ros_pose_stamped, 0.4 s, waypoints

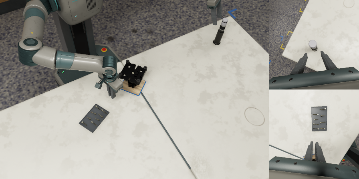R 660 -170 875, -1 0 -100, -99 -17 1, 10. L 620 623 935, 31 13 -94, 37 -93 0, 60. Base. Camera 1322 -527 2128, -42 32 -85, 59 81 1
right_pose: {position: {x: 0.6602, y: -0.1697, z: 0.8746}, orientation: {x: 0.764, y: -0.645, z: -0.003, w: 0.002}}
right_gripper: {position: 0.0101}
left_pose: {position: {x: 0.6198, y: 0.6226, z: 0.9347}, orientation: {x: -0.967, y: -0.186, z: -0.169, w: 0.034}}
left_gripper: {position: 0.0603}
base: {forward: 0.0000, left: 0.0000, turn_left: 0.000}

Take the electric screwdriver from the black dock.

right_pose: {position: {x: 0.6717, y: -0.2532, z: 0.8444}, orientation: {x: 0.409, y: -0.912, z: 0.000, w: 0.001}}
left_pose: {position: {x: 0.6197, y: 0.6225, z: 0.9349}, orientation: {x: -0.967, y: -0.186, z: -0.169, w: 0.034}}
base: {forward: 0.0003, left: -0.0002, turn_left: 0.000}
